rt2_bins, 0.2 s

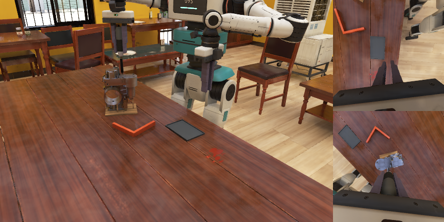R 493 -113 287, 1 1 -100, 50 -87 0, 30. L 401 299 187, 0 0 -100, -100 0 0, 17. Base. Camera 1214 818 553, -67 -60 -44, -67 74 1

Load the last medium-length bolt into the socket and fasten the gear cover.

0 129 127 125 128 128 128 255 128 128 128 128 128 128 221 128 128 128
